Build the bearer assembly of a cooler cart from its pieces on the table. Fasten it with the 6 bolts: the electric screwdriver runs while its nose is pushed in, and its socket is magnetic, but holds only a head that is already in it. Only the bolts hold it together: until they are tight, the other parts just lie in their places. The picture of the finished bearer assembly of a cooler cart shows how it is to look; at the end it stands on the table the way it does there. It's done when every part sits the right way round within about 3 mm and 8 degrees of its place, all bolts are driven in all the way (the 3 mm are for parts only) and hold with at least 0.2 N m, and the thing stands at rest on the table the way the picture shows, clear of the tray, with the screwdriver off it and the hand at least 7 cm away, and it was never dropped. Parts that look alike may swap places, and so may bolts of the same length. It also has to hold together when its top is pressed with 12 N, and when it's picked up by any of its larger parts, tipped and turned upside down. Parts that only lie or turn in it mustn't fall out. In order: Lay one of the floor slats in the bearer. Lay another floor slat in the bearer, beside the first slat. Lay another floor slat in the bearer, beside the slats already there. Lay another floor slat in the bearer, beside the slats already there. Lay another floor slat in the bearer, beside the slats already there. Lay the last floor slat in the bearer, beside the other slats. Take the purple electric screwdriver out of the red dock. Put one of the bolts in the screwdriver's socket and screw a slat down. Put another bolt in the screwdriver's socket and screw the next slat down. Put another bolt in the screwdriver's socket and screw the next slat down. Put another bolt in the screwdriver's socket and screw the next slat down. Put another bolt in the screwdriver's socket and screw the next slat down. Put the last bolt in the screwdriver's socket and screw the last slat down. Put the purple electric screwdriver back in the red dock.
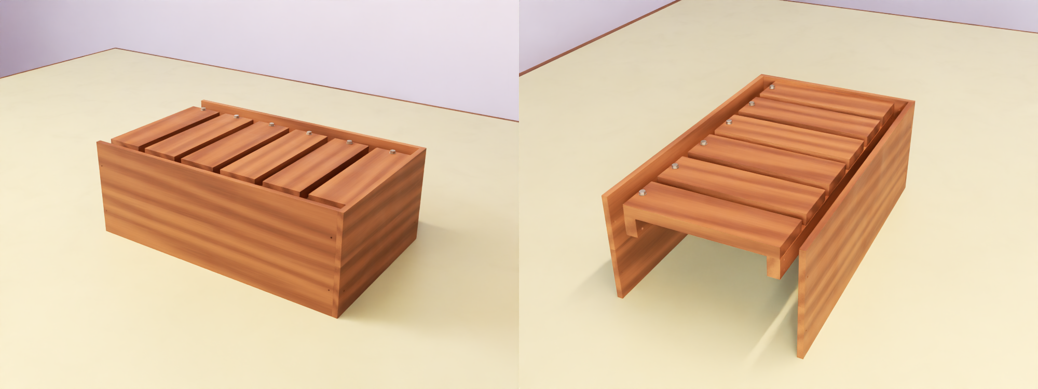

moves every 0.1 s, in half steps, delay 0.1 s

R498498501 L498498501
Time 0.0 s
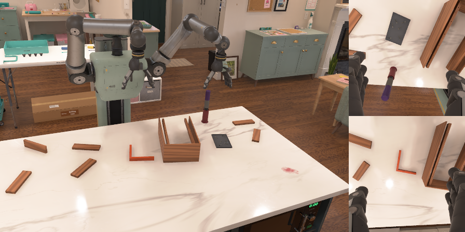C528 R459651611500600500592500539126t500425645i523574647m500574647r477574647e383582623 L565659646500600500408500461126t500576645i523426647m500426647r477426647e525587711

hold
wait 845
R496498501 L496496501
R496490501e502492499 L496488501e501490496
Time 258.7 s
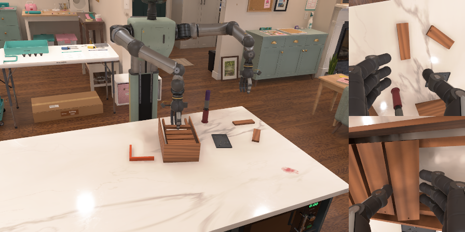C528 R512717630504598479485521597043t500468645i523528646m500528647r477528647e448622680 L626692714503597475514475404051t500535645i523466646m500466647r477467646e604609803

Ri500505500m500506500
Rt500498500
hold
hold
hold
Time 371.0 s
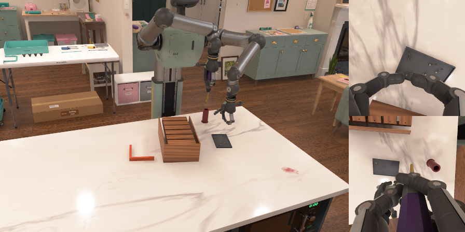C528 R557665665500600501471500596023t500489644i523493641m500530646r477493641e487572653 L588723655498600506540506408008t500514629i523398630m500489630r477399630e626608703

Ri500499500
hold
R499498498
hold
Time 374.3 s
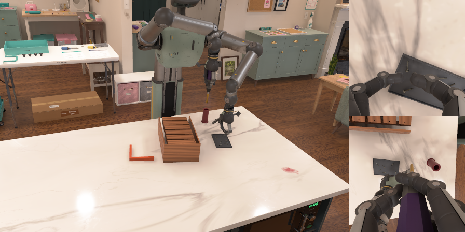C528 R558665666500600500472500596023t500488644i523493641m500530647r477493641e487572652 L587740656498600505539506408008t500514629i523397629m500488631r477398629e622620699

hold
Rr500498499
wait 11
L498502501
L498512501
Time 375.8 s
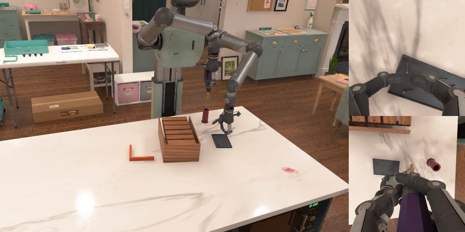C528 R558665666500600500472500596023t500489644i523493641m500530646r477492641e487572652 L588740656498600505539505408008t500514629i523397629m500488631r477398629e622620699

L498520499500502500500
L498526499500504500500e493530496
L498522499
L498514501
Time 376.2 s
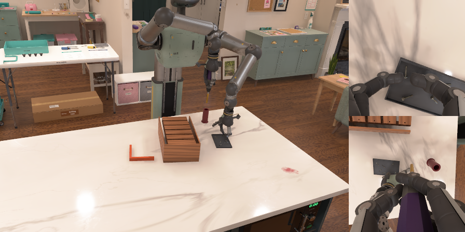C528 R558665666500600500472500596023t500489644i523493641m500530646r477492641e487572652 L587745655498600506538506408008t500514629i523397629m500488631r477398629e621624698

L498506501
L498502501
L498502501
Rt500525486 L498504501
Lm500499501
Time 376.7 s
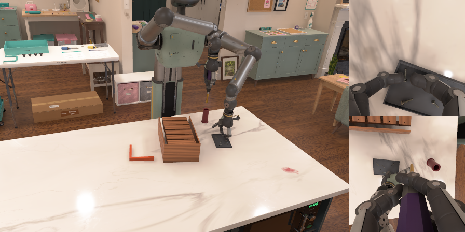C528 R558665666500600500472500596023t500489644i523493641m500530646r477492641e487572652 L587747655498600505538506407007t500514629i523397629m500489630r477398629e621626698

R499496502
Lt500498500m500500501
Lt500495500m500504501
hold
Lt500496500m500504501
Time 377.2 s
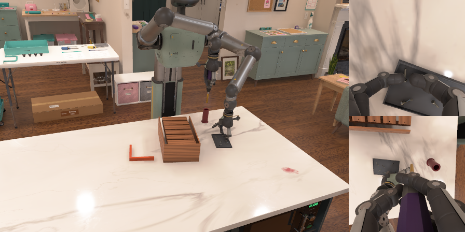C528 R558665666500600500472500596023t500488644i523493641m500530646r477492641e487572652 L587747655498600505538506407004t500512629i523397629m500490630r477398629e621626698

Lt500496501m500504501
hold
Lt500500499m500501499
Lt500499498i500503502m500504497r500504504
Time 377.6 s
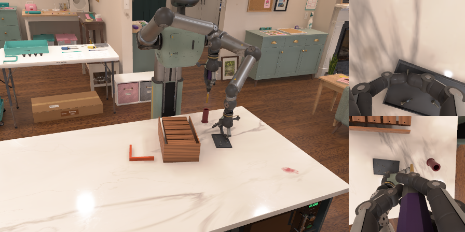C528 R558665666500600500472500596023t500488644i523493641m500530646r477492641e487572652 L587747655498600505538506407000t500508629i523397629m500494631r477398629e621626698

Li500505504r500506505
Lt500497499i500506505m500505498r500506505
Lt500497499i500506505r500506505
Lt500496498i500506505m500506497r500506505
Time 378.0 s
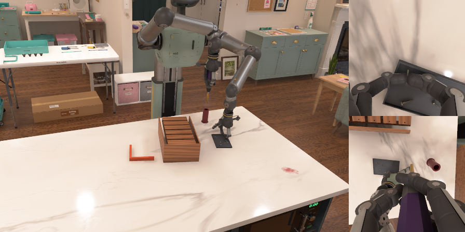C528 R558665666500600500472500596023t500488644i523493641m500530646r477492641e487572652 L587747655498600505538506407000t500509628i523402633m500494629r477403634e621626698

Li500507505m500507497r500507505
Li500507504m500507496r500504503
Li500506504r500502502
Li500507504r500503502
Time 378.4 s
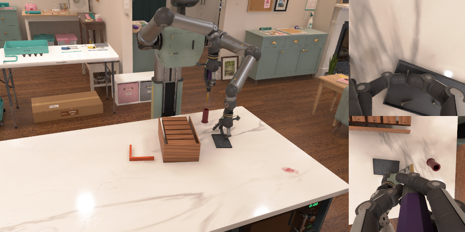C528 R558665666500600500472500596023t500488644i523493641m500530646r477492641e487572652 L587747655498600505537506407000t500509628i523410639m500494630r477409639e621626698

Li500507504m500507497r500502501
Lr500502501
Lr500503502
Lt500497499m500504498
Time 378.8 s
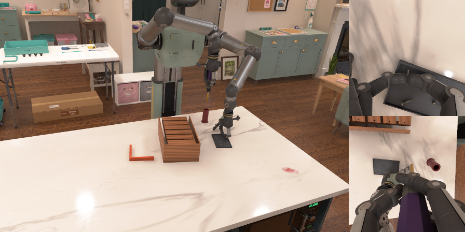C528 R558665666500600500472500596023t500488644i523493641m500530646r477492641e487572652 L587747655498600506538506408000t500509628i523413640m500494630r477411640e621626698

Li500503502r500501500
Li500501501r500498498
Li500501500
Li500500499r500501500
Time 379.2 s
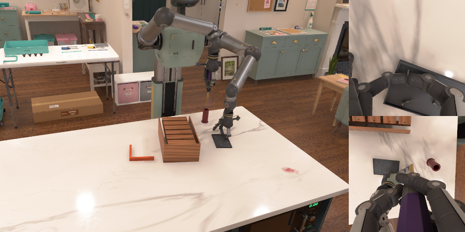C528 R558665666500600500472500596023t500488644i523493641m500530646r477492641e487572652 L587747655498600506538506408000t500509628i523412640m500494630r477411640e621626698

hold
Lr500501501
Rr500499500
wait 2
Rr500498499
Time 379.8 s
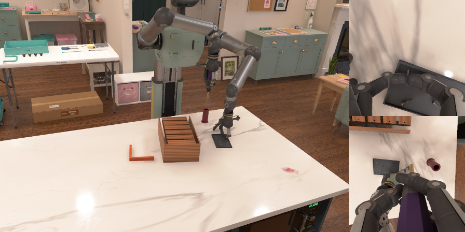C528 R558665666500600500472500596023t500488644i523493641m500530646r477492641e487572652 L587747655498600505538506407000t500508628i523412639m500494630r477411640e621626698

hold
hold
hold
Li500500501
hold
hold
hold
hold
Rm500467487
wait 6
Ri500499500
